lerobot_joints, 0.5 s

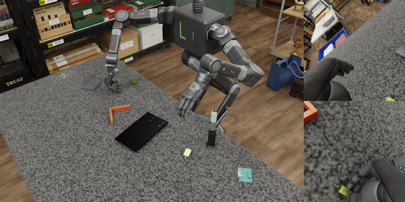R joints 92 40 -120 84 83 -56 64, 494 -241 28, -45 12 -88, 85 -23 -47, 1, tips 15 37 124, 24 52 125, 6 53 125, -10 43 56, -22 42 51. L joints 61 68 -28 89 69 -85 9, 509 480 315, -1 0 -100, -100 0 1, 96, tips 15 12 123, 21 -106 124, 4 -106 125, -13 -107 122, -28 -104 102. Torso joints 294. Base. Camera 1217 1222 1155, -45 -65 -61, -80 60 -5
{"right_j1.pos": 91.6, "right_j2.pos": 40.1, "right_j3.pos": -119.8, "right_j4.pos": 84.1, "right_j5.pos": 83.4, "right_j6.pos": -55.6, "right_j7.pos": 63.7, "right_grip.pos": 1, "right_thumb_x.pos": 14.8, "right_thumb_y.pos": 37.1, "right_thumb_z.pos": 124.4, "right_index_x.pos": 23.8, "right_index_y.pos": 52.5, "right_index_z.pos": 125.3, "right_middle_x.pos": 6.3, "right_middle_y.pos": 53.4, "right_middle_z.pos": 124.7, "right_ring_x.pos": -10.4, "right_ring_y.pos": 42.8, "right_ring_z.pos": 55.9, "right_little_x.pos": -21.9, "right_little_y.pos": 41.7, "right_little_z.pos": 51.0, "left_j1.pos": 60.6, "left_j2.pos": 67.5, "left_j3.pos": -27.7, "left_j4.pos": 88.7, "left_j5.pos": 69.3, "left_j6.pos": -85.1, "left_j7.pos": 9.0, "left_grip.pos": 100, "left_thumb_x.pos": 15.0, "left_thumb_y.pos": 12.0, "left_thumb_z.pos": 123.1, "left_index_x.pos": 21.1, "left_index_y.pos": -105.7, "left_index_z.pos": 124.2, "left_middle_x.pos": 4.0, "left_middle_y.pos": -106.2, "left_middle_z.pos": 125.3, "left_ring_x.pos": -12.5, "left_ring_y.pos": -106.9, "left_ring_z.pos": 121.5, "left_little_x.pos": -28.2, "left_little_y.pos": -104.4, "left_little_z.pos": 102.2, "t1.pos": 293.9, "forward.pos": 0.0, "left.pos": 0.0, "turn_left.pos": 0.0}

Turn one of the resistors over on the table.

{"right_j1.pos": 86.2, "right_j2.pos": 33.5, "right_j3.pos": -114.0, "right_j4.pos": 63.6, "right_j5.pos": 102.0, "right_j6.pos": -66.8, "right_j7.pos": 42.5, "right_grip.pos": 0, "right_thumb_x.pos": 15.9, "right_thumb_y.pos": 49.3, "right_thumb_z.pos": 120.7, "right_index_x.pos": 22.6, "right_index_y.pos": 47.9, "right_index_z.pos": 123.0, "right_middle_x.pos": 5.6, "right_middle_y.pos": 48.5, "right_middle_z.pos": 122.3, "right_ring_x.pos": -10.6, "right_ring_y.pos": 43.1, "right_ring_z.pos": 55.7, "right_little_x.pos": -21.4, "right_little_y.pos": 41.0, "right_little_z.pos": 51.2, "left_j1.pos": 60.6, "left_j2.pos": 67.6, "left_j3.pos": -27.6, "left_j4.pos": 88.8, "left_j5.pos": 69.4, "left_j6.pos": -85.1, "left_j7.pos": 9.0, "left_grip.pos": 100, "left_thumb_x.pos": 15.0, "left_thumb_y.pos": 12.0, "left_thumb_z.pos": 123.1, "left_index_x.pos": 21.1, "left_index_y.pos": -105.6, "left_index_z.pos": 124.2, "left_middle_x.pos": 4.0, "left_middle_y.pos": -106.2, "left_middle_z.pos": 125.3, "left_ring_x.pos": -12.6, "left_ring_y.pos": -106.9, "left_ring_z.pos": 121.5, "left_little_x.pos": -28.2, "left_little_y.pos": -104.4, "left_little_z.pos": 102.2, "t1.pos": 293.8, "forward.pos": 0.0, "left.pos": 0.0, "turn_left.pos": 0.0}
